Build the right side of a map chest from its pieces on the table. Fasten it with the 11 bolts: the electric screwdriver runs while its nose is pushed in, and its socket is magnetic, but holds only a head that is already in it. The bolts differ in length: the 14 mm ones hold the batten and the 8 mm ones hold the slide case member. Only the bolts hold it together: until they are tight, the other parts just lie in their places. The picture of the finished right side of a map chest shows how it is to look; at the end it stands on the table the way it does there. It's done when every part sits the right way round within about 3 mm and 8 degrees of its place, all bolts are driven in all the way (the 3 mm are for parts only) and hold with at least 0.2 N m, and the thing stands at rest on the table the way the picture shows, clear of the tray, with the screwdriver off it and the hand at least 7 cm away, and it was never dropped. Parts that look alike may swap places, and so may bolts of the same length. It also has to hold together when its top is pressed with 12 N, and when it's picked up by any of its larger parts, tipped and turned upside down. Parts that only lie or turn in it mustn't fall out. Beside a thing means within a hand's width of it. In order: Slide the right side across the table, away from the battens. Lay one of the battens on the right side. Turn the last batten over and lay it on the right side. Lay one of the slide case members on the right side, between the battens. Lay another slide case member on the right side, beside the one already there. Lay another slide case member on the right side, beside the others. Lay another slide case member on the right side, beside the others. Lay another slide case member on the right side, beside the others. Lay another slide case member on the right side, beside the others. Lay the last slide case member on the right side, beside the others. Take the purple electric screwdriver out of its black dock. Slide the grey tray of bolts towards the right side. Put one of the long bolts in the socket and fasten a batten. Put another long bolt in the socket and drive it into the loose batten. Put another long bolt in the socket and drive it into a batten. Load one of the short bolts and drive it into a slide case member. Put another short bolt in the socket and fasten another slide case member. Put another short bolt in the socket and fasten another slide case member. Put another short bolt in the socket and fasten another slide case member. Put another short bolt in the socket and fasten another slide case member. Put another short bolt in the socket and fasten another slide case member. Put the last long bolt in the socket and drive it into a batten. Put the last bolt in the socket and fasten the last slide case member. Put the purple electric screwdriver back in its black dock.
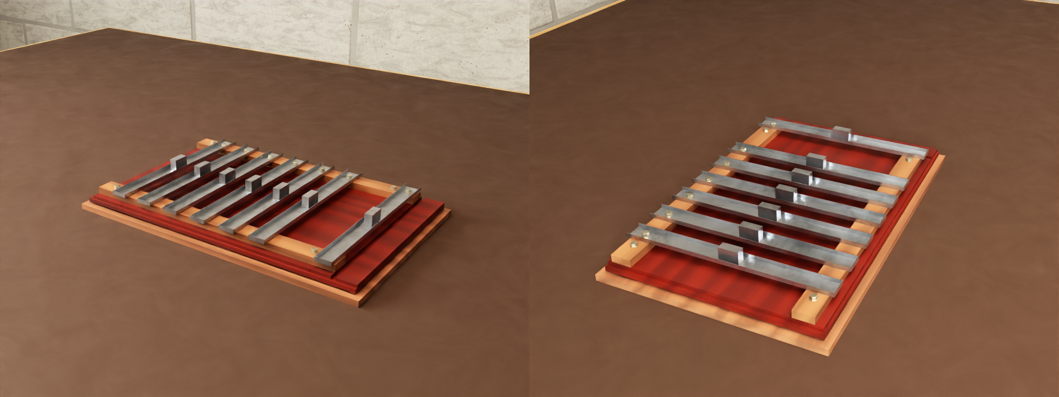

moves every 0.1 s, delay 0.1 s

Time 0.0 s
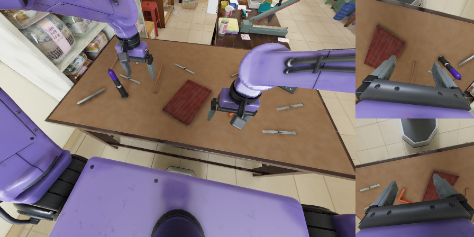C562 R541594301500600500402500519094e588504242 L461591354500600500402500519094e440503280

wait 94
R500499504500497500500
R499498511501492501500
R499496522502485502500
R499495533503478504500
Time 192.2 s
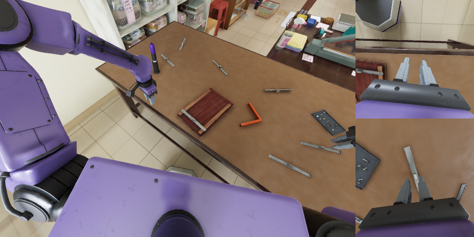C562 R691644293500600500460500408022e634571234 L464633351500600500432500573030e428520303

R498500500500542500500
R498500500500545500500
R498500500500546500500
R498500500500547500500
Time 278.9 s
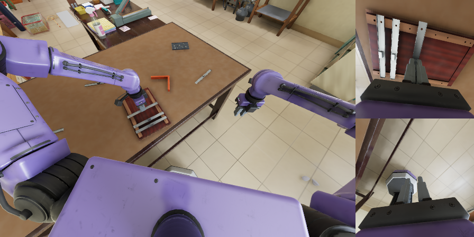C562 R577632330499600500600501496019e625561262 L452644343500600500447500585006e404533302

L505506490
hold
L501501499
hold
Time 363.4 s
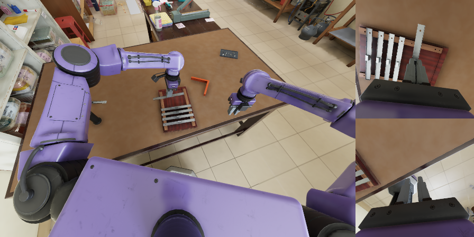C562 R572635333499600500600501500019e622562269 L489639366482598496477499597006e433556322

R514500490500504500500e509504486 L519500500500504500500
Le507504501
R502500498
hold
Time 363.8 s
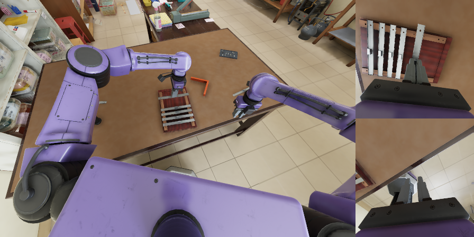C562 R577636330499600500600501496019e625564263 L495639366482598497482499598006e439557323

hold
hold
hold
L500500500
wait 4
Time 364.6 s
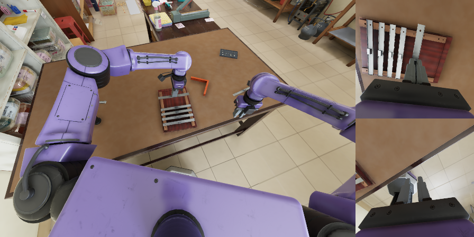C562 R577635330499600500600501496019e625564263 L495639366482598497482499598006e439557323

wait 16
L500502499
L501506498
L501510496
L502515495
L503519494
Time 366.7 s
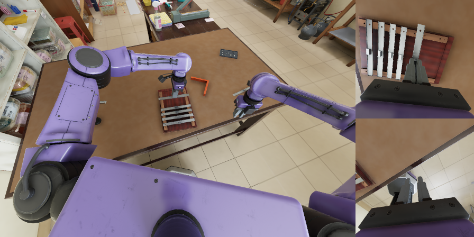C562 R577635330499600500600501496019e625564263 L495641366482598497482499598006e439558323

L503522494
L502522493500501499500
L501520494
L501518495
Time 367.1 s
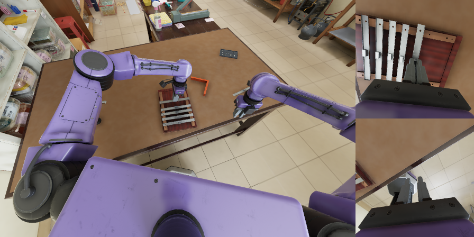C562 R577635330499600500600501496019e625564263 L496648364482598497482500598006e440560324

L501515498e501510501
L501511499
L501508501
L500504501
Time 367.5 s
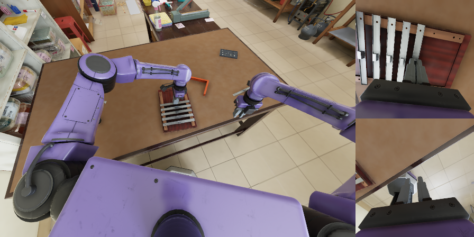C562 R577635330499600500600501496019e625564263 L496652363483598497483500598006e440563324

hold
L500504500
hold
hold
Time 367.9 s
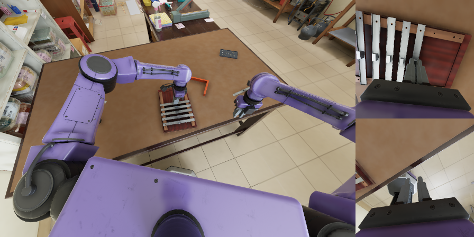C562 R577635330499600500600501496019e625564263 L496652363483598497483499598006e441564324

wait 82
L500504500500500500514
L500504500500500500512
hold
hold
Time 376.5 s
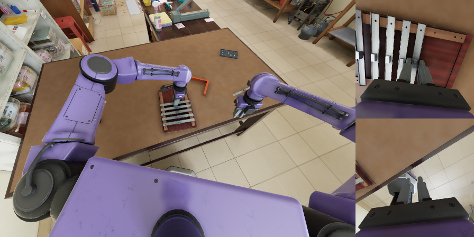C562 R577635330499600500600501496019e625564263 L496653363483598497483500598018e441564324

hold
L499499500
L500498500
L500496500
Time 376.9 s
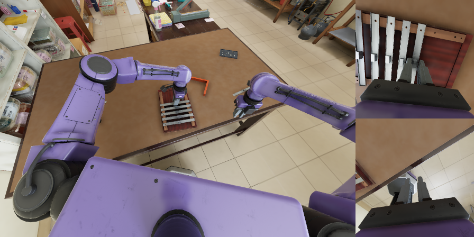C562 R577635330499600500600501496019e625564263 L496653363483598498483499598018e441564324

L498493500500499500500
L493489501501495500500
L484486502502490500500
L471486502503482500500
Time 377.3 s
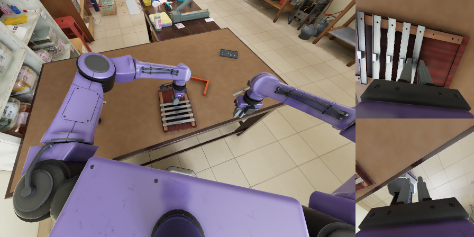C562 R577635330499600500600501496019e625564263 L495651363483598498480499598018e440563324

L458488501504474499503e462484494
L446492500505466499500
L437495501506460499500
L432497503506457499500e448486484
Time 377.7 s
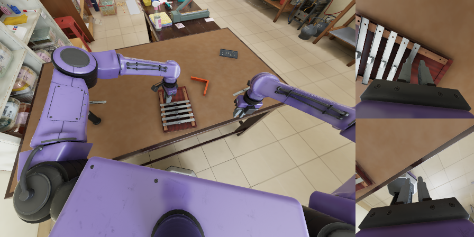C562 R577635330499600500600501496019e625564263 L482647364484599498453494588021e430557322

L431497504506455499500
L432498503506455499500
L433498501506455499500e453493477
L432499500506456499500
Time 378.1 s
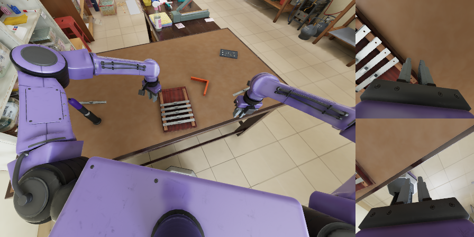C562 R577636330499600500600501496019e625564263 L460647365487599498416490554021e414553317

L431500500505456498500
L431499501505456498500
L431499502504455498500e463502472
L431499503504455499500
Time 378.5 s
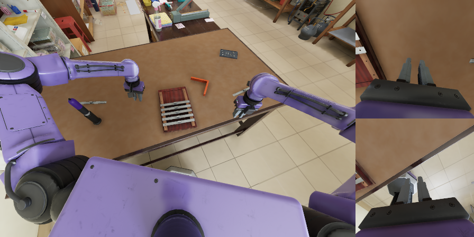C562 R577636330499600500600501496019e625564263 L438647365490600499401490506021e399552308

L432501502504455499500
L433501501504455499500e472508473
L433501498503455498500
L433499498503456498500
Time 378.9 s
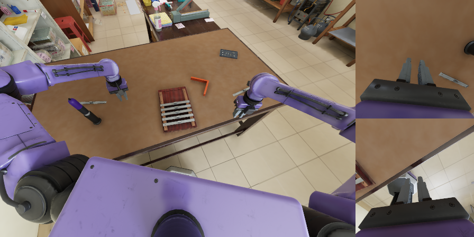C562 R577636330499600500600501496019e625564263 L416646366493600499410493457021e389553299

L432498498502456498500
L431496500502456499500e484510480
L431497501502455499500
L432500502502455498500
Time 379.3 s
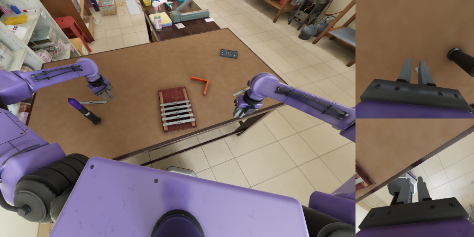C562 R577635330499600500600501496019e625564263 L394645365496600499442497419021e381556291

L435502502502457498500
L439502502501461498500
L448500502500467499500
L461498502500475500500
